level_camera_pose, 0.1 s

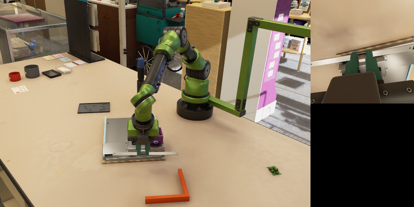R -30 584 845, -1 96 26, -100 0 -4, 17. Camera 658, 1 44 90, 100 -2 0
R493646461499596526400500496017

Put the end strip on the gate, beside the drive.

R485648468497596527401500490000
